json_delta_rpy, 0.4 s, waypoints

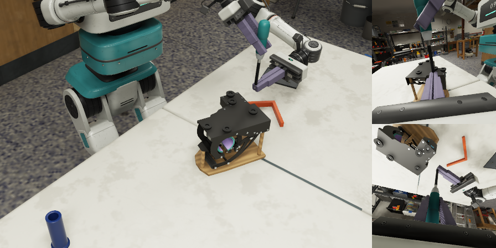R 518 200 323, 65 26 -72, -37 93 0, 29. L 509 206 177, -4 -99 -16, -100 4 0, 1. Base. Camera 1258 -737 971, -59 51 -63, 64 77 2

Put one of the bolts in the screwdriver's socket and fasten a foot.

{"right": {"position": {"x": 0.1, "y": 0.0, "z": 0.0}, "rotation": {"roll": 0.0, "pitch": -0.2, "yaw": 0.0}, "grip": 0.00}, "left": {"position": {"x": -0.1, "y": 0.1, "z": 1.0}, "rotation": {"roll": -0.1, "pitch": 0.0, "yaw": 0.0}, "grip": 0.13}, "base": {"forward": -0.1, "left": -0.1, "turn_left": 0.0}}
